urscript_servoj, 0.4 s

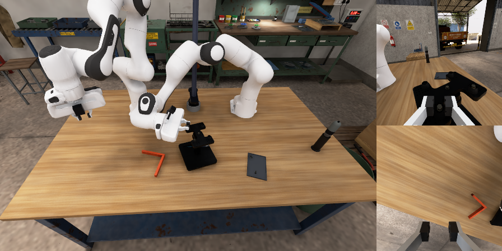R joints -26 -27 1 154 0 53 -50, 399 -521 279, 0 -1 -100, -42 91 -1, 28. L joints 88 59 -27 75 -34 121 -50, 392 -69 198, 25 97 2, 97 -24 -7, 15. Camera 991 -105 770, -72 5 -69, 6 100 1
servoj([-0.4583, -0.4654, 0.0187, 2.6876, 0.0070, 0.9173, -0.8808]) # right
rq_move(166) # right
servoj([1.5338, 1.0355, -0.4732, 1.3067, -0.5987, 2.1202, -0.8654]) # left
rq_move(207) # left

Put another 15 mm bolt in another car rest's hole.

servoj([-0.4580, -0.4662, 0.0178, 2.6885, 0.0084, 0.9158, -0.8817]) # right
servoj([1.5345, 1.0424, -0.4755, 1.2609, -0.6079, 2.1528, -0.8923]) # left
